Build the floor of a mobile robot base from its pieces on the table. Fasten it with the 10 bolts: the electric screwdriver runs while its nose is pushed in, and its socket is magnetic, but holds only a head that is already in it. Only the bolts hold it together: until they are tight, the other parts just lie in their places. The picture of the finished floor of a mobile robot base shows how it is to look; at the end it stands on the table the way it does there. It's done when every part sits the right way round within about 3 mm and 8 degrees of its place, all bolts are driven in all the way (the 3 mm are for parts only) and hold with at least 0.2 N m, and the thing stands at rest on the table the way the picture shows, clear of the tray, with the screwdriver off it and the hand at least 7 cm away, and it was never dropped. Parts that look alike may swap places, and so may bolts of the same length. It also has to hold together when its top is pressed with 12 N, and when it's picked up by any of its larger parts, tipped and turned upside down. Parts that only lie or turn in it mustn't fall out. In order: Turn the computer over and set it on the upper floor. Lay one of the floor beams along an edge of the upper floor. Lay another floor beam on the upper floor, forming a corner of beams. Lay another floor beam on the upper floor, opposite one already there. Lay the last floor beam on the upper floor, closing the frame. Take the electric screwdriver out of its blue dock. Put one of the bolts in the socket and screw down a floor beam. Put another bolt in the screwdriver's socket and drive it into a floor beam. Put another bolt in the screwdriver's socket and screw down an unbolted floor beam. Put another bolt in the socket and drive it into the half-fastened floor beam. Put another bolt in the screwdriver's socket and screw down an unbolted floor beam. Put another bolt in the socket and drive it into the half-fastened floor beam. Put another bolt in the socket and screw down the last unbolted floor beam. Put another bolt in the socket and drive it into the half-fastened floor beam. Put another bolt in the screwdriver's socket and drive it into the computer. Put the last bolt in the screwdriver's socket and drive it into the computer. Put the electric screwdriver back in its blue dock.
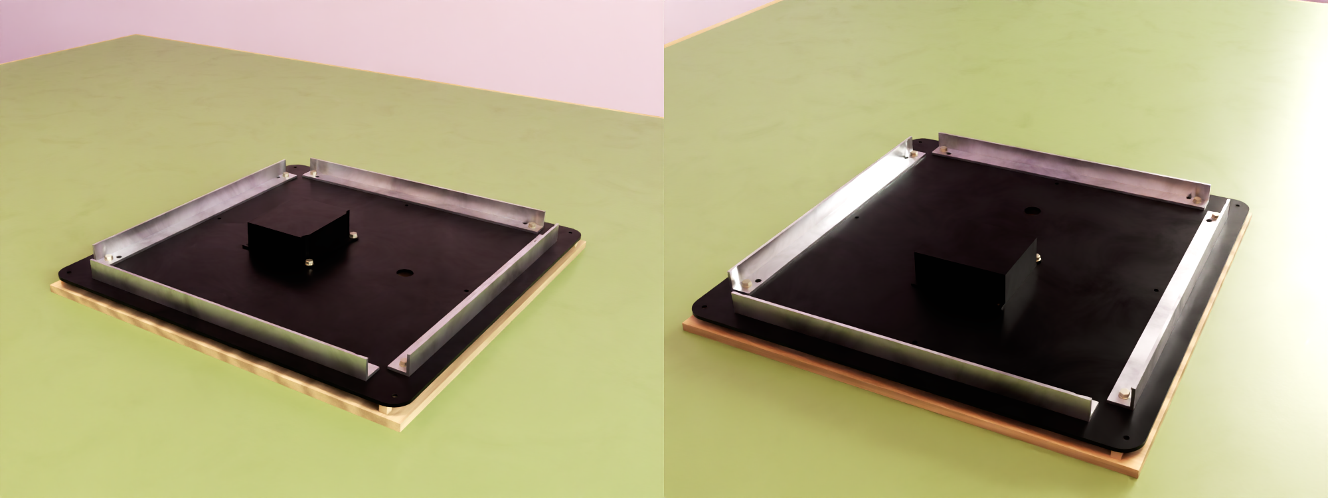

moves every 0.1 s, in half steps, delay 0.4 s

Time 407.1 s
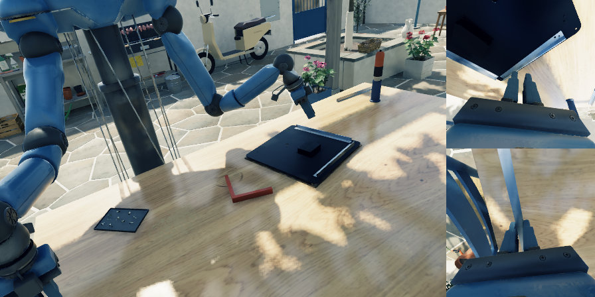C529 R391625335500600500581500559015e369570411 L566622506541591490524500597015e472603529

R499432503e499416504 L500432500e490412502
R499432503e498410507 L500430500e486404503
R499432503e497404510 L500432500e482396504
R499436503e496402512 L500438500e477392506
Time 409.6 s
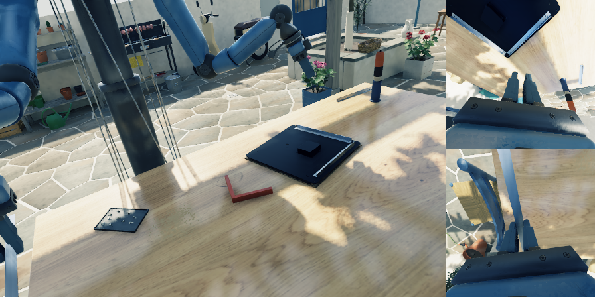C529 R391588335500600501581500559015e369532412 L567584506541591490524500597015e473565529

B500548500
B500553499
B500556499
B500557499
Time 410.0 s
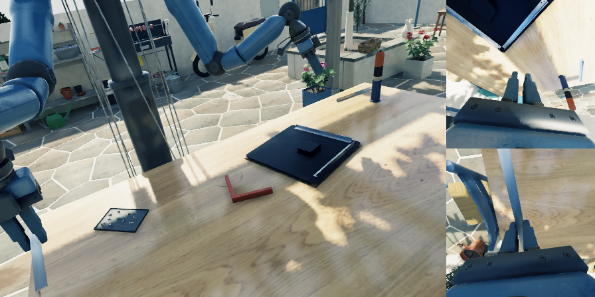C529 R404588342500600501581500559015e384532420 L580584513541591490524500597015e488565538

B501558499
B501557499
B500555500
B500551500
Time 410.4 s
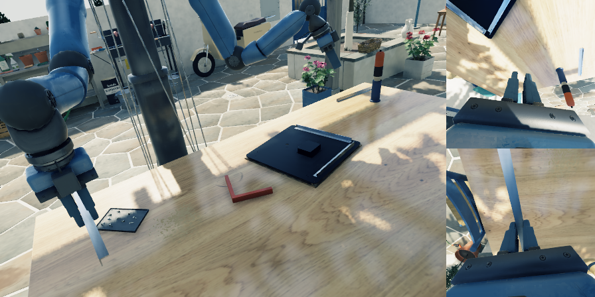C529 R424588354500600501581500559015e405532432 L600584525541591490524500597015e510565549

B500546499
B500540499
B500534500
B500526500
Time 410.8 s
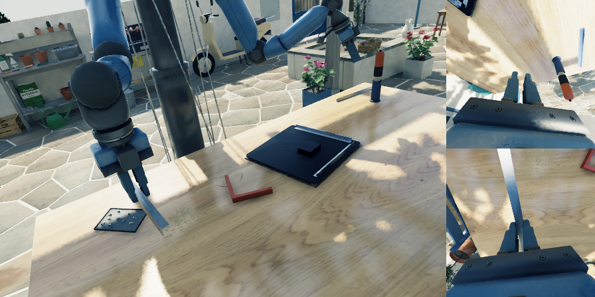C529 R447587366499600500581500559015e427532444 L623584537541591490524500597015e531565561

B500518499
B500510500
hold
hold
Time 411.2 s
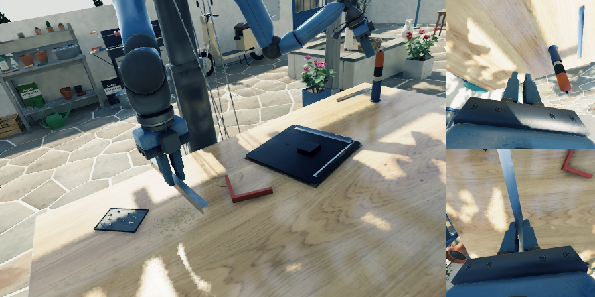C529 R461587375499600500581500559015e440532452 L638584545541591490524500597015e545565568

hold
hold
hold
hold
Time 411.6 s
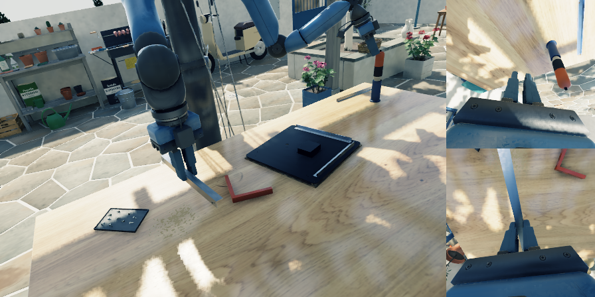C529 R464587376499600500581500559015e442532453 L641584546541591490525500597015e547565569

hold
hold
hold
hold
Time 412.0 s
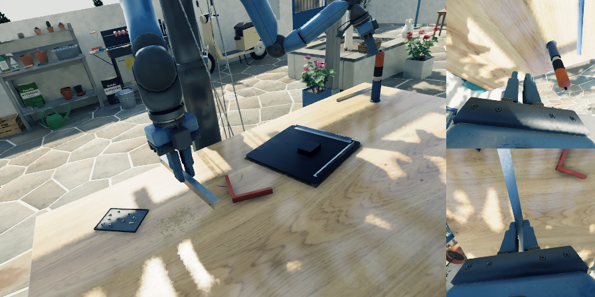C529 R463588376500600501581500559015e442532453 L640584546541591490525500597015e547565569

hold
hold
hold
hold
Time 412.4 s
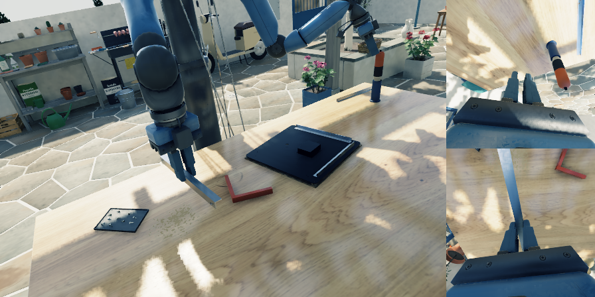C529 R464587376500600501581500559015e442532453 L641584546541591490525500597015e547565569

hold
R505502507501500497500 L492500495498502501500
R514504516502498495500 L480504486497504503500
R529508534504496492500 L461508474491508505500
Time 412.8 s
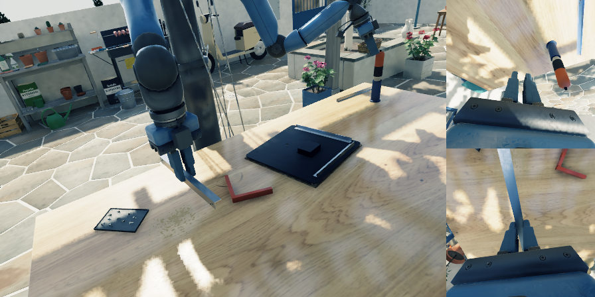C529 R464587376500600500581500559015e442532453 L641584546541591490525500597015e547565569

R544510550505494490500 L441510462488512509500
R555512563505492485500 L425512451485516512500
R562514571508492482500 L417512441483518512500
R568516575510492481500 L412512438484518514500
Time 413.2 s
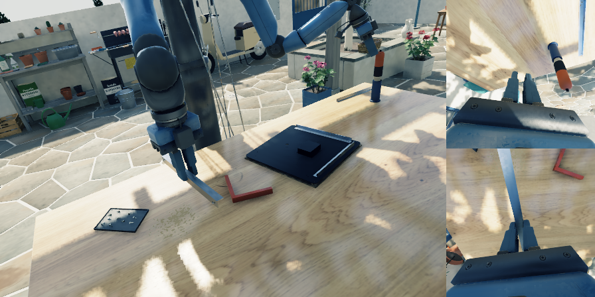C529 R466588378502600502580497559015e443535455 L638584543539591487527502596015e544566570

R568516575511492483500 L412512438485518516503
R568518577511492483500 L411512441483518517500
R568518575513494483500 L411512443483518517500
R568516575513494483500 L409512443485518518500
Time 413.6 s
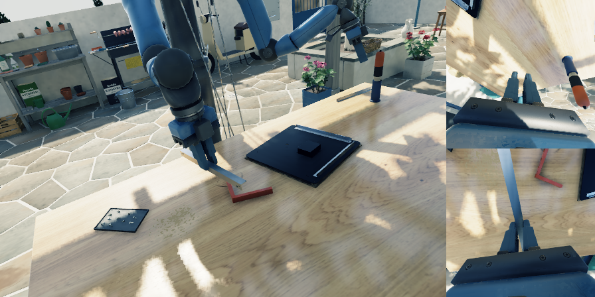C529 R479591393513599507576485563015e444544465 L621587532529592473537516591015e534569571

R568514575513494483500 L410512445486518520500
R568514575514494484500 L413510447486518520500
R568514575514494484500 L412510445486518520500
R568514575514494486500 L413512442489518521500
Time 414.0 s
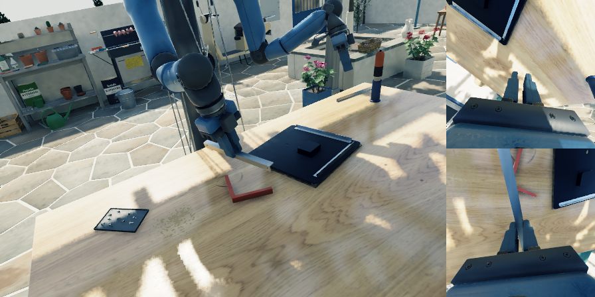C529 R492595408524596515570472565015e446550471 L603590520515590460545529584015e528570572

R570514575516494486500 L411514443489516521500
R568514575516494486500 L409514442489516523500
R566516576516494486500 L407514444491516522500
R563516575517494488500 L412510445491516522500
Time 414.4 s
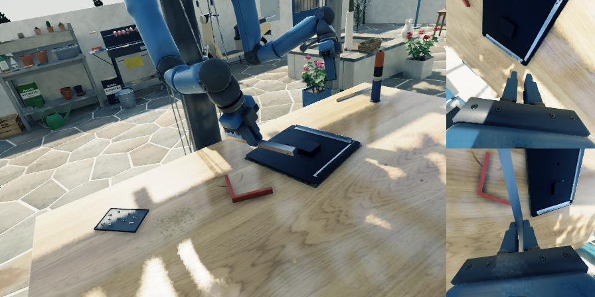C529 R509599427535590527562456565015e449555480 L581593506494586450551546573018e521571574

R561516576517496488500 L415508448492516524500
R563516575517496488500 L423508451493514522500
R563516575517496489500 L434508458496512518506
R556512567516496492500 L451506471497510514500
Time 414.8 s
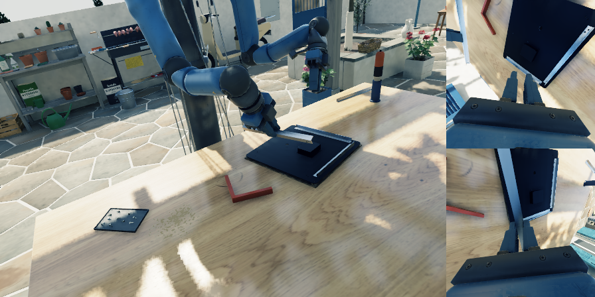C529 R524602444542582539554443561015e452556485 L561596494474580446551559563018e518571575

R546510558514496493500 L470504483497506510500
R534506541511498494500 L487502492
R522504526505498496500
R509500512
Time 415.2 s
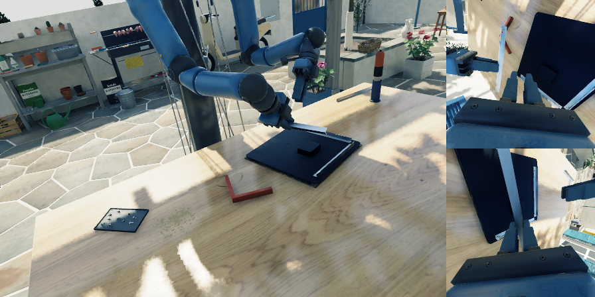C529 R538606461546572551547431555015e457556489 L545598484457573447547569555018e519571574

hold
hold
R500500500
hold
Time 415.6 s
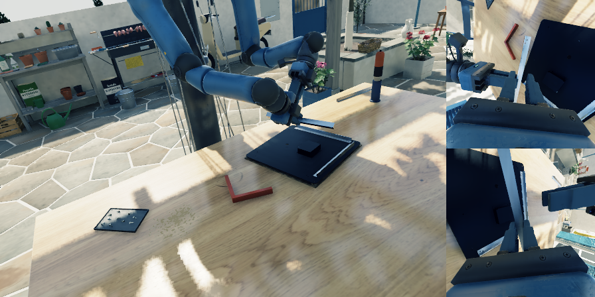C529 R545607469548567557543426551015e459555490 L542598482454571447546571554024e519571574

hold
hold
hold
hold
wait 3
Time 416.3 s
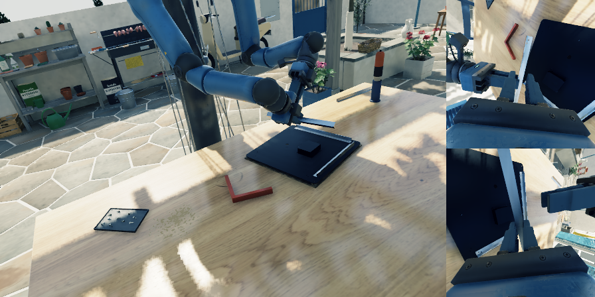C529 R545607469548567557543426551015e459555490 L542598482454571447546571554024e519571574

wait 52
L498500501
L496506495
L492512490498500501500
L486518486
L481522483498500501500
L480524480496500501500
L480526480
L484520485
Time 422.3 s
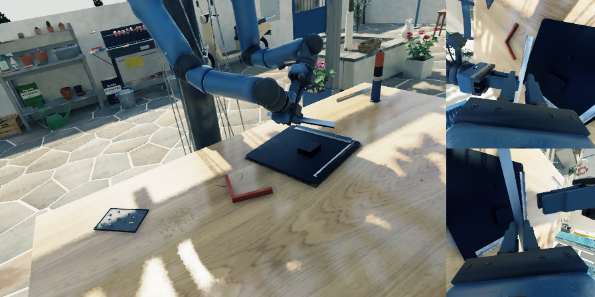C529 R545607469548567557543426551015e459555490 L541600480454570446546571553024e519571574

L490514489498500501500
hold
hold
L500498500500500500476
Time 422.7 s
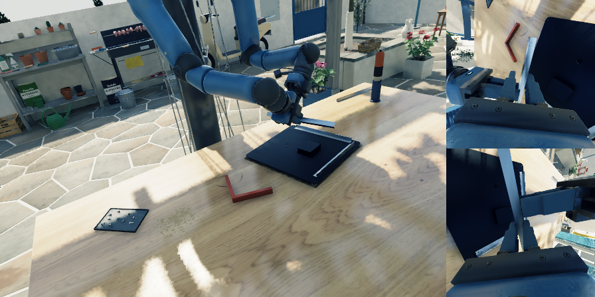C529 R545607469548567557543426551015e459555490 L536606476453569445545572552024e519571574

hold
hold
hold
hold
hold
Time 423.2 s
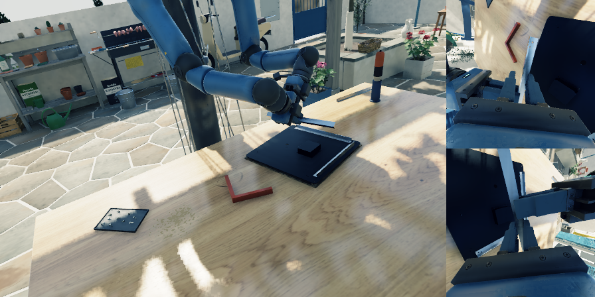C529 R545607469548567557543426551015e459555490 L536607475453569445545573552024e519571573

hold
hold
hold
hold
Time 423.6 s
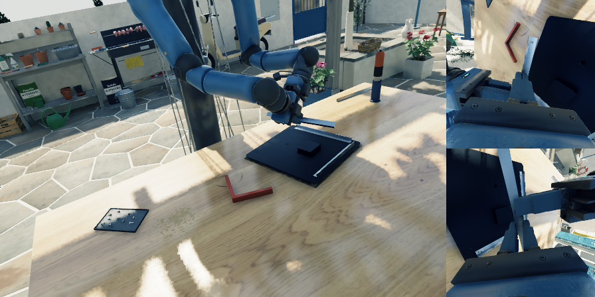C529 R545607469548567556543426551015e459555490 L536607475453569445545573552001e519571573

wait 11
R500500500502500499518
hold
hold
hold
hold
hold
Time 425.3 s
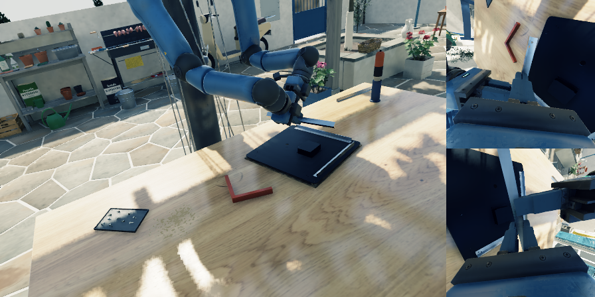C529 R545607469548567557543426551015e459555490 L536607475453569445545572552001e519571573

R497496497
R492488490
R482474481
R474460469
R473460467
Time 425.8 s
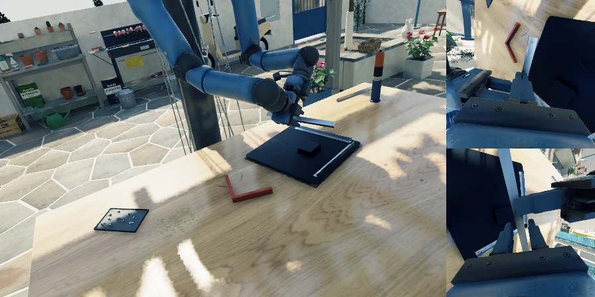C529 R545607469548567557543425551033e459555490 L536607475453569445545573552001e519571573

R479470476
R487484488
R496494495
hold
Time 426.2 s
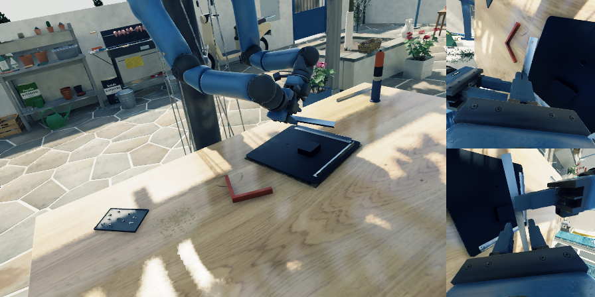C529 R541602464548567557543425551033e457555488 L536607475453569445545573552001e519571573

hold
hold
hold
hold
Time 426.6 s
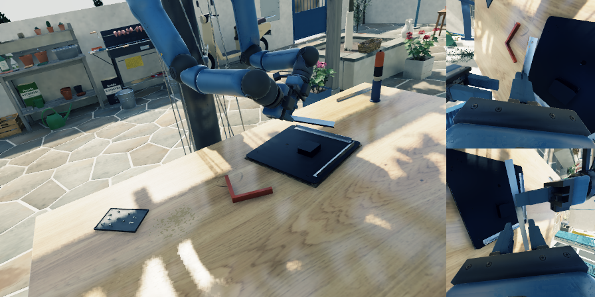C529 R538598461548567557543425551033e456555487 L536607475453569445545573552001e519571573

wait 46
R495502493497500503500 L492506501506500498500
R489508483492502507500 L483514500511502494500
R476522464486504514500 L465528498522506486500
R463534450480506520500 L448540498535510479500
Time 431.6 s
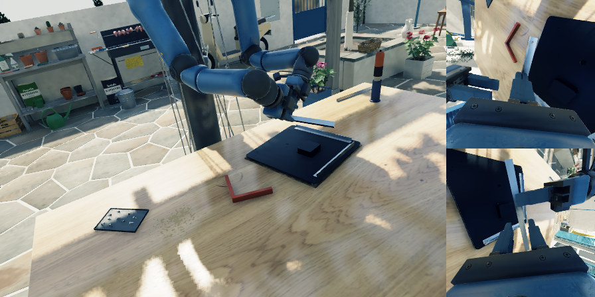C529 R538598461548567557543425551033e456555487 L536607475453569445545573552001e519571573

R442538445475508524500 L435550496543512472500
R423540447472510527500 L426558495545512465500
R411536460472512529500 L423556494540510458500
R405528477474514528500 L428552496534508454500
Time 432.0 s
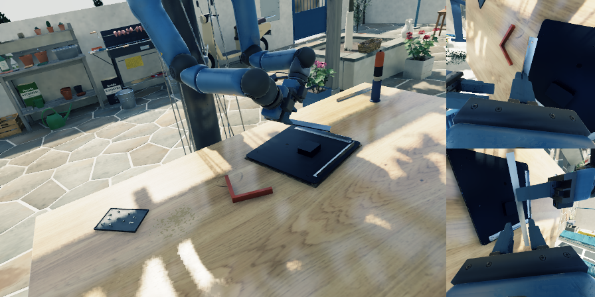C529 R535601455544575550550433555033e456555485 L530612475457579456552561559001e519571570

R397522492477512525500 L442552498526508461500
R395516504481512524500 L456554497517506470500
R396512512483512523500 L475544496510502481500
R398510518484512521500 L490530497
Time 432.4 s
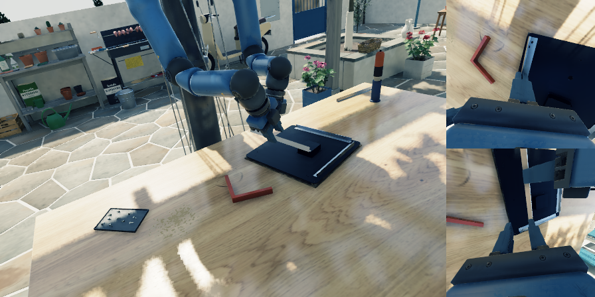C529 R518610445530591530566458562033e449560491 L514625473480597488569523568001e517569558

R400508523486510520500 L497516499
R399504528487510517500 L499506503
R405500526488510515500
R417500524490508514500
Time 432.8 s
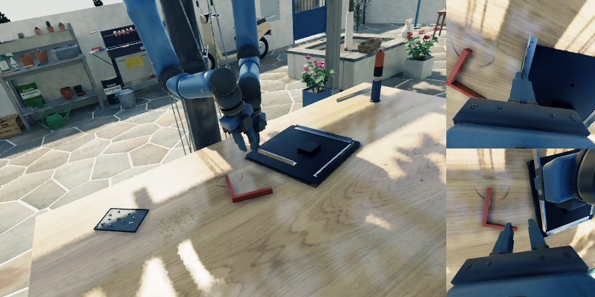C529 R494613445516598514578479560033e437567503 L506635472500600501574499567001e514567551

R440502517493506511500
R465502508496504508500
R484502504
hold
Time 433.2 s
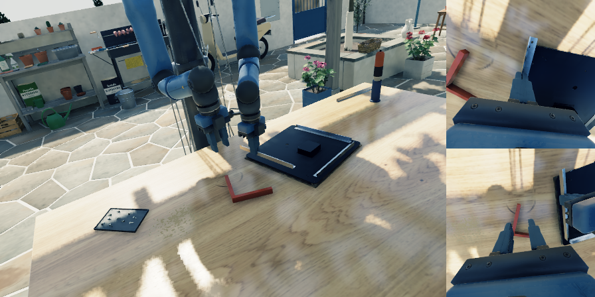C529 R473614451504600504584494554033e427570516 L505637472500600500574500567001e514567551

R500500500
hold
L500498500
hold
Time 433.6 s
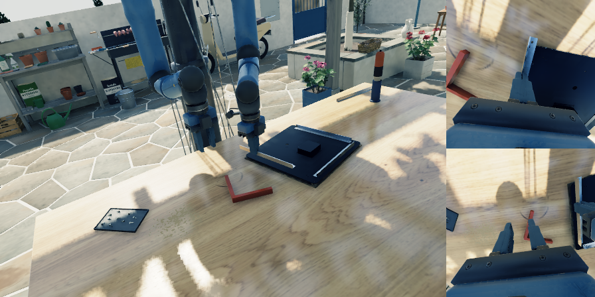C529 R466614452500600501585499552033e425571519 L505637472500600500574500567001e514567551

hold
hold
hold
hold
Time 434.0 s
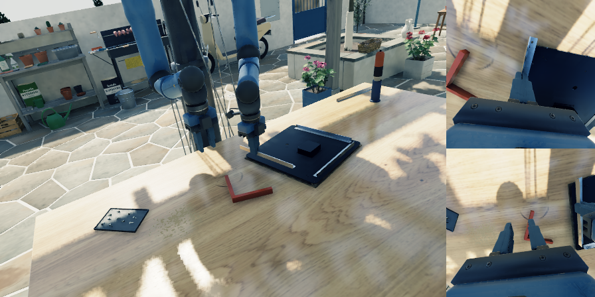C529 R466614452500600501585500552033e426571519 L506637472500600500574500567001e514567551

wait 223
L506500498
L512502493
L525504487
L536506481
L541510479
L539512479
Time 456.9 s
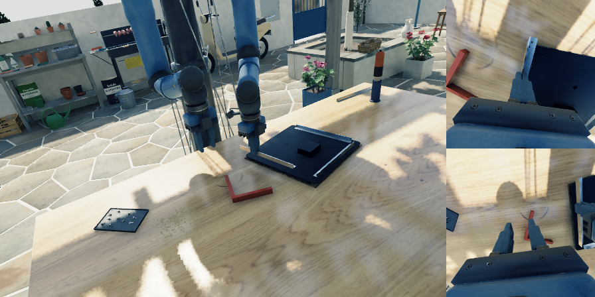C529 R466614452500600501585500552033e426571519 L506637472500600500574500568001e514567550

L527518486
L511522494
L503520501
L500512500
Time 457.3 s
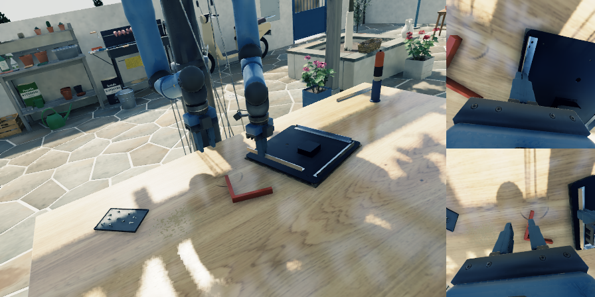C529 R466614452500600501585500552033e426571519 L514639468499600500574500568001e516565546

L500508500
L498506501
hold
hold
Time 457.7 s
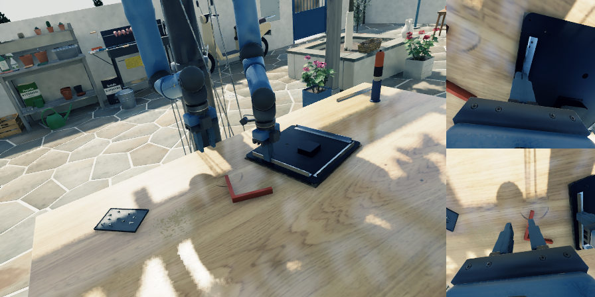C529 R466614452500600501585500552033e426571519 L517643467500600500574500567001e517565544

hold
hold
hold
hold
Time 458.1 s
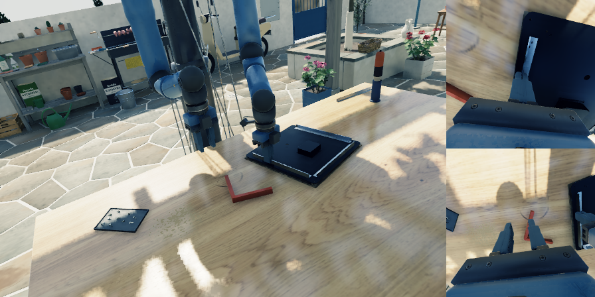C529 R466614453500600501585500552033e426571519 L517644467500600500574500567001e517565544

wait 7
L499502498500500500514
hold
hold
hold
hold
L501498502
hold
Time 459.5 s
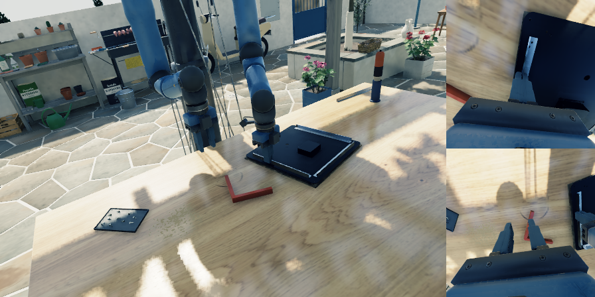C529 R466614453500600501585500552033e426571519 L517644467500600500574500567011e517564543

hold
hold
hold
hold
